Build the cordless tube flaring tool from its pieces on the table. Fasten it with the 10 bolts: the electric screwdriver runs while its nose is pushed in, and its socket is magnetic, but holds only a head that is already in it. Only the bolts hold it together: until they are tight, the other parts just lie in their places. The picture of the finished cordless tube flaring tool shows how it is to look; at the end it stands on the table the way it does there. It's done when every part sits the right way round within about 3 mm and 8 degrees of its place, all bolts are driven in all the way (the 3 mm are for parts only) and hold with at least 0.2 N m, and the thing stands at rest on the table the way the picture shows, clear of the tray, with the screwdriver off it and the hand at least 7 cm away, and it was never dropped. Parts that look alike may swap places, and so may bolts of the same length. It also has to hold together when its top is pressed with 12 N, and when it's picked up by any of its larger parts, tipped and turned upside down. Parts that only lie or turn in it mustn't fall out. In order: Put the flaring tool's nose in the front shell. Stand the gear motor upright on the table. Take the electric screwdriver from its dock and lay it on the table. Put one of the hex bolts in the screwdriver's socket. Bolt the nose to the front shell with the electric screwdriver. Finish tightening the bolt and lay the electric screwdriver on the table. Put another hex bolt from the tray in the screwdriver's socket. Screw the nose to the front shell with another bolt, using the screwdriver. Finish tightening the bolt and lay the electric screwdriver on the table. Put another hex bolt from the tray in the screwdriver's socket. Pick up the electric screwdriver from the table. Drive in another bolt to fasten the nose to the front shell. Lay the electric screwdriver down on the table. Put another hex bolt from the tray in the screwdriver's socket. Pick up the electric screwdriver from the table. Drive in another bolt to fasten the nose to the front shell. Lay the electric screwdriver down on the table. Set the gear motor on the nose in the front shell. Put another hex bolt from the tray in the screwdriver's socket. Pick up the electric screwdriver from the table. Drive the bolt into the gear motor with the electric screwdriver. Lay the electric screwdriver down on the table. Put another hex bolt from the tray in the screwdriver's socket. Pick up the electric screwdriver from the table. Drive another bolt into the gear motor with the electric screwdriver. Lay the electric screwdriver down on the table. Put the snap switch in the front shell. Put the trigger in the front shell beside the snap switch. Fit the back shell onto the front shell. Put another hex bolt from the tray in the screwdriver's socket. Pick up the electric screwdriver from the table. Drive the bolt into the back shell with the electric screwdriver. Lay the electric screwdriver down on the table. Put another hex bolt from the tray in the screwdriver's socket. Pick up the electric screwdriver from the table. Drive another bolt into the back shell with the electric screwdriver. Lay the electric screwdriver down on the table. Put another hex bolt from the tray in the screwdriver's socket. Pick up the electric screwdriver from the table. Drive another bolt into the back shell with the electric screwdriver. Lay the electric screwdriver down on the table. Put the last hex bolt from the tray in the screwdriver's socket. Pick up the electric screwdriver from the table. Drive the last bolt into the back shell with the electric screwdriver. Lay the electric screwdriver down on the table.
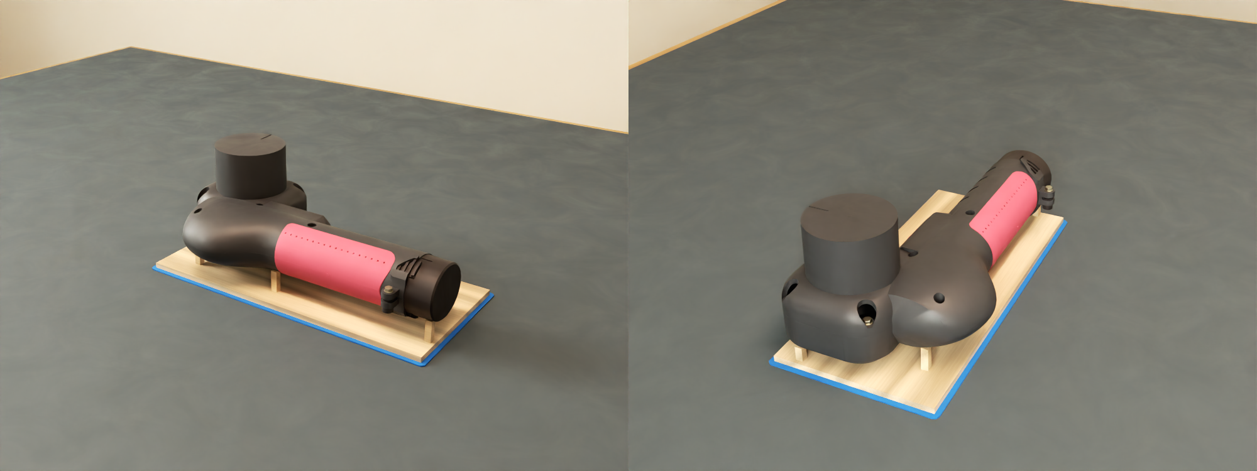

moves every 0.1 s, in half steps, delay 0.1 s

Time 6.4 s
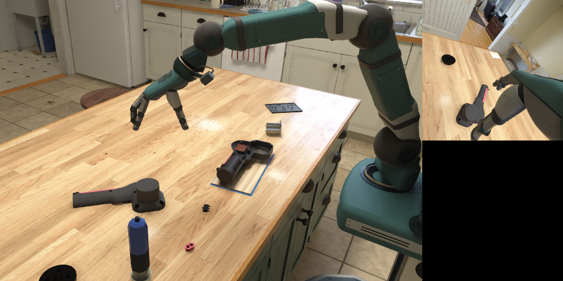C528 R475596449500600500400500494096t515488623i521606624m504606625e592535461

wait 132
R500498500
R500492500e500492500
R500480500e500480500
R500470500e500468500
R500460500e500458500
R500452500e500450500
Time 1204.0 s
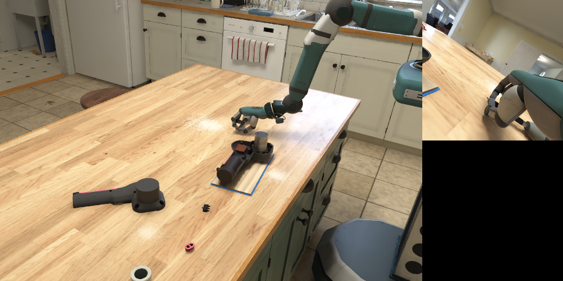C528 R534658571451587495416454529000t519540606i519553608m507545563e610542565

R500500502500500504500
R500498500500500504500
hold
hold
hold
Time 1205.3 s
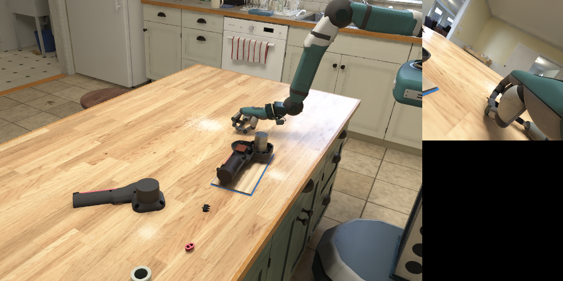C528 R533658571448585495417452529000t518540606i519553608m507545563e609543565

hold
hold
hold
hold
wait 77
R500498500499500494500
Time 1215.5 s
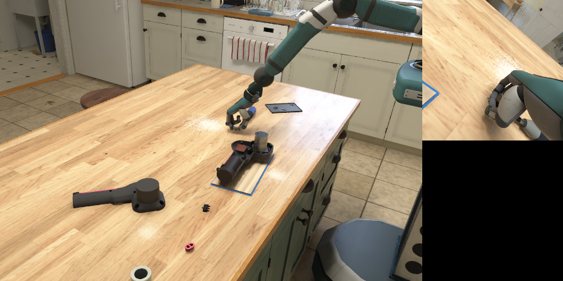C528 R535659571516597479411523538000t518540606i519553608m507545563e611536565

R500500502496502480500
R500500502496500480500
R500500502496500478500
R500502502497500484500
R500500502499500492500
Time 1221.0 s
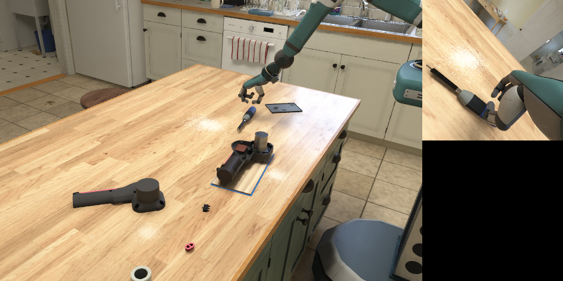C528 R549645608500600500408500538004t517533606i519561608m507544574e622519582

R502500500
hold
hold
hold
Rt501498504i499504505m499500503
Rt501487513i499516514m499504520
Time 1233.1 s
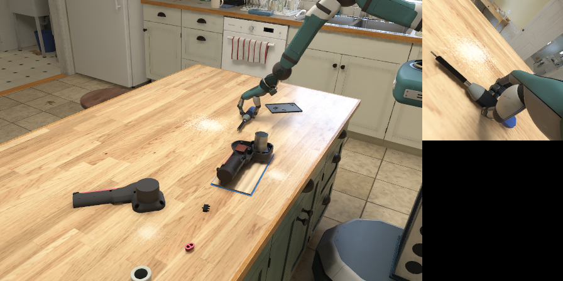C528 R548656606500600501407500536026t515526624i524567625m506567625e618528582

R505474492
R501450486502494500500i497483495
R488426481510482499500
R472418477518470498500
R462428473524460496500
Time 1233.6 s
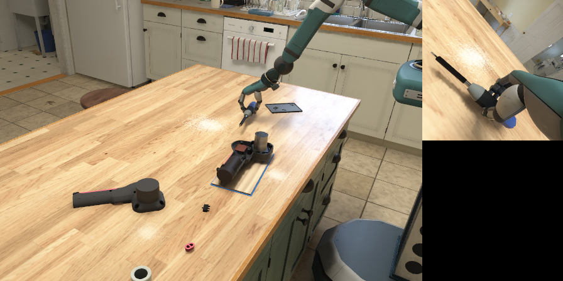C528 R547648604500600504405499531026t515526624i524567626m506567625e620521580

R457442468528456497500
R458450456530454499500
R463452444530454503500
R468452435530454505500
R470450433530456507500
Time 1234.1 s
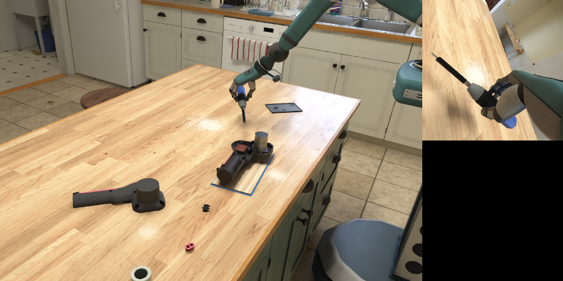C528 R537633596496596528400498492026t515526624i523567626m506567625e622513572

R476450430531456509500
R485450424531456513500
R495450421531458515500
R501450418530460519500
R509452417532462523500
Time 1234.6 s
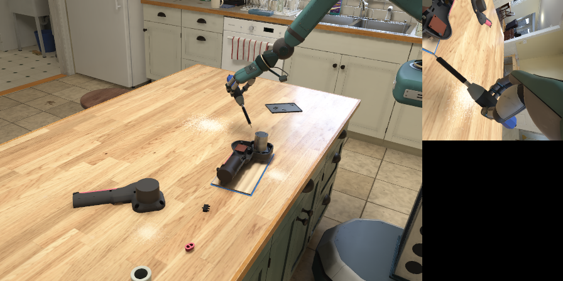C528 R531620578472583548411497454026t516526624i523567626m506567625e625506562

R518454415532462525500
R528458416532466527500
R537460419529468531500
R547464422529470533500
R553468426531472537500
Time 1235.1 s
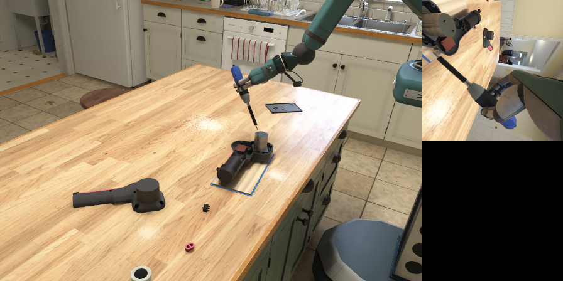C528 R536606555436555554434496425026t516526624i523567626m506567625e631498550

R558474435529474539500
R563480441528478543500
R567490448526480545500t501530489
R567500452524484542500
R554516459517488534500
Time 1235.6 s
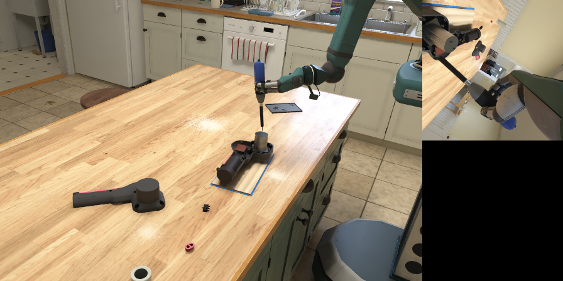C528 R551600539413513547452497412026t517526624i524567626m506567625e626504542

R539528467510492521500
R522532480505494510500
R509526489
R503514494
hold
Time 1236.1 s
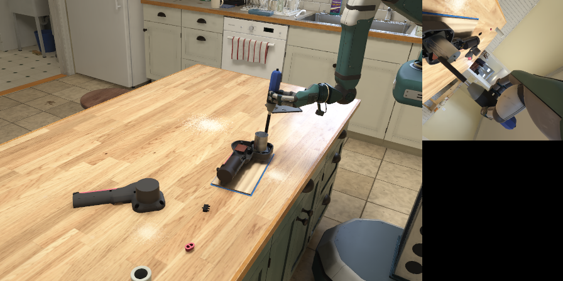C528 R558605532409498542458497409026t517526624i524567626m506567625e620515537

R502500498t500530489
hold
hold
Rm500486495
hold
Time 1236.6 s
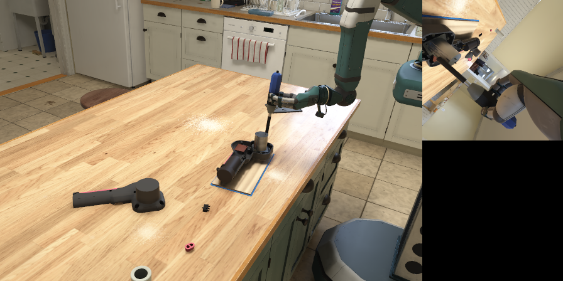C528 R558606532409498542458497409026t516526624i523567626m506567625e620515537

hold
hold
hold
hold
hold
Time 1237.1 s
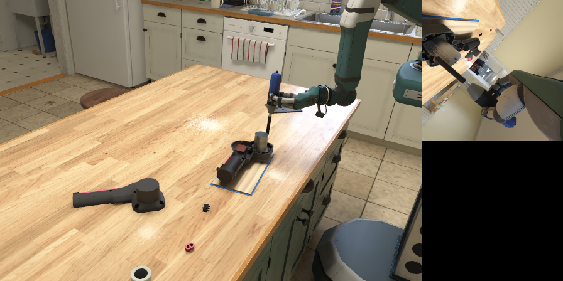C528 R558606532409498542458497409026t515526624i524567626m507567625e620515537

hold
hold
Rt502530489
hold
hold
hold
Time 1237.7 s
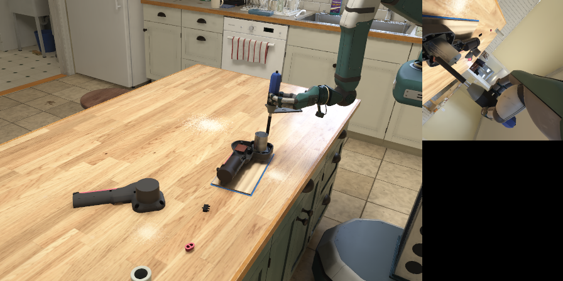C528 R558606532409498542458497409026t515526624i524567626m507567625e620515537

hold
hold
hold
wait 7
R498506496500500500500
R495514491500498500500
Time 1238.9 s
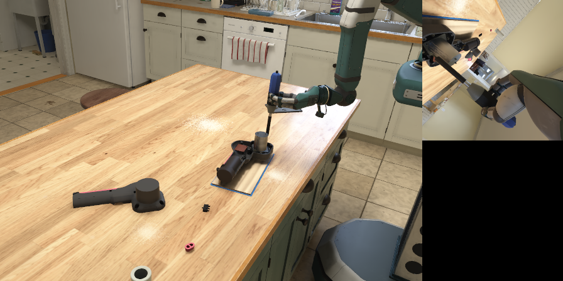C528 R558606532409498542458497409026t515526624i524567626m507567625e620515537

R493520489
R493518489498498500500
R497512494
hold
hold
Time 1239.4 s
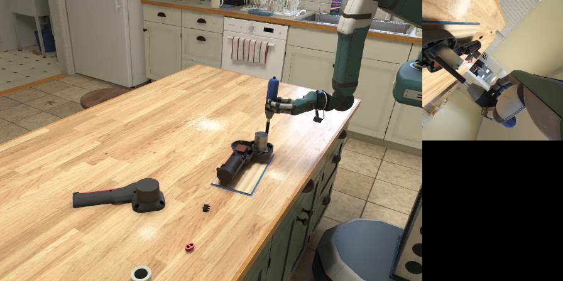C528 R557610530409499541459496409026t515526624i524567626m507567625e618519535

hold
hold
Rt503530489
hold
hold
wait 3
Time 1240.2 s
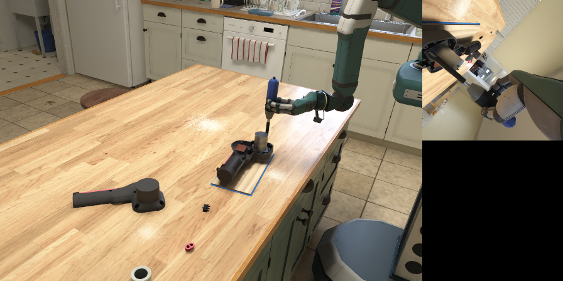C528 R557610530409499541459496409026t515526624i524567626m507567625e618519535

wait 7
R500498500
R498498500
R496500502
R498502502m498485494
R502506502
R502506500m499485494
R502506500
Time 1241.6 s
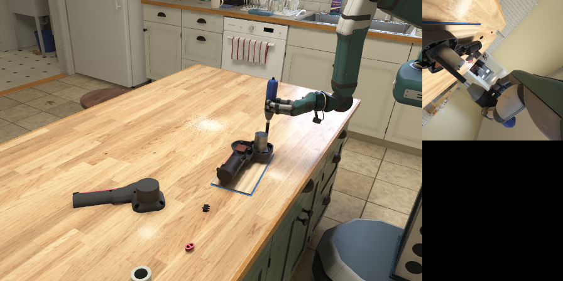C528 R556611530409499541459496409026t515526624i523567626m506567625e618520535

Rt504530489
R500504500
hold
hold
Rt505530489
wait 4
R502500500
R502494500
R502492500
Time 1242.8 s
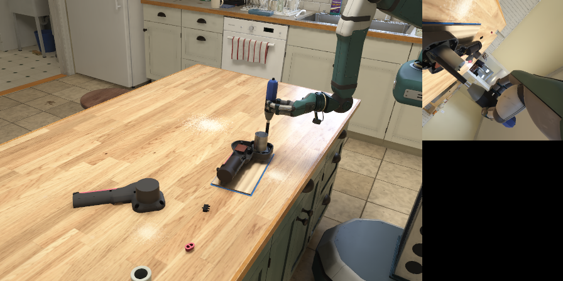C528 R556611530409499541459496409026t515526624i523567626m506567625e618520535

R500490500
hold
R500494500
hold
hold
